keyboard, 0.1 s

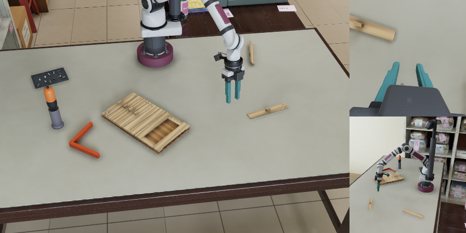R 221 1055 1260, 6 99 -12, -83 -2 -56, 34. Camera 1130, 0 67 74, 100 1 0

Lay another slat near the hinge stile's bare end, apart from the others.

> d22 f2 w2 e2
